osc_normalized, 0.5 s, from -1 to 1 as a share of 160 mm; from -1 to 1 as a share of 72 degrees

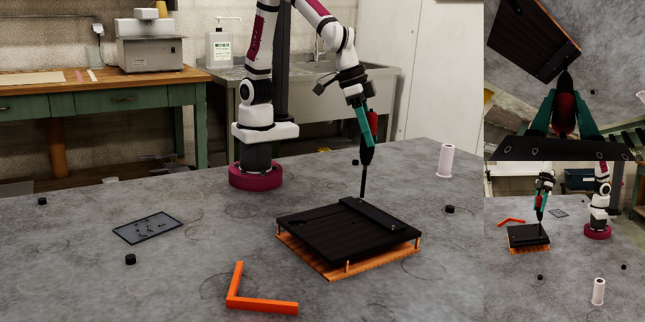R 373 130 229, 27 26 -93, -69 72 0, 34. Camera 1182 -538 537, -87 36 -34, 38 92 0

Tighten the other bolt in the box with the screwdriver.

[0.568, -0.060, 0.068, -0.007, -0.003, -0.090, 0.99]
